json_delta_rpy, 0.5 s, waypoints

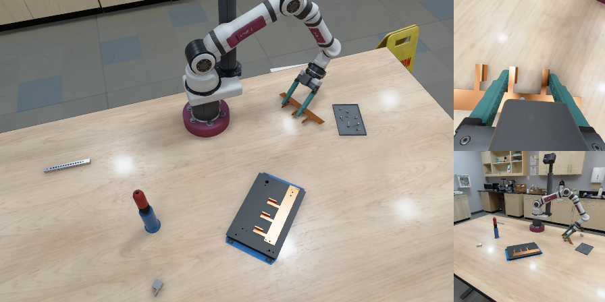R 55 315 18, 25 -58 -78, -92 -40 0, 63. Camera 839 -153 972, -57 15 -81, 29 96 -2

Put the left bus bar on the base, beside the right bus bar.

{"arm": {"position": {"x": 8.0, "y": -0.7, "z": 31.9}, "rotation": {"roll": -2.7, "pitch": 5.0, "yaw": 8.4}, "grip": 0.66}}
